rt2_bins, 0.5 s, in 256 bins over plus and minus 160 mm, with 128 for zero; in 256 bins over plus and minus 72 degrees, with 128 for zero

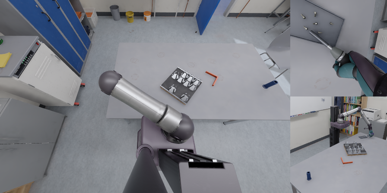R 512 353 33, 67 -52 -53, -24 52 -82, 0, tips 35 64 103, 20 37 69, 6 35 69, -9 31 65, -22 30 62. Base. Camera 2 158 848, 41 0 -91, 1 -100 0

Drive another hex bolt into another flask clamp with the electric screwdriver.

0 127 118 125 128 127 124 255 128 128 128 128 128 128 128 128 128 127 128 127 128 128 128 128 128 128
